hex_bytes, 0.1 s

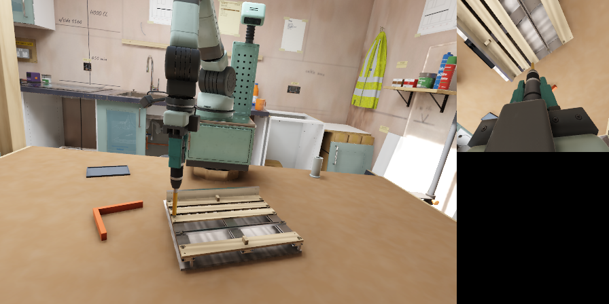R -102 209 615, 0 100 0, -9 0 -100, 30. Camera 1160, 3 27 96, 99 -11 0

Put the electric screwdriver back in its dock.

8337EA7D9800800800FFE
